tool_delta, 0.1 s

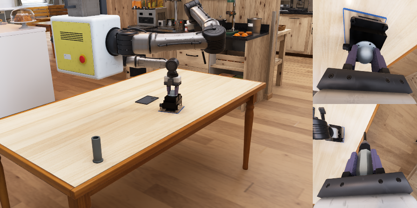R 226 273 1795, 25 91 34, 97 -24 -7, 30. L 83 623 1911, 0 100 0, 93 0 -38, 36. Base. Camera 733, -1 34 94, 100 3 0

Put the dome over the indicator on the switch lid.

R500500499500500500470 L500500501500500499511 B500500500
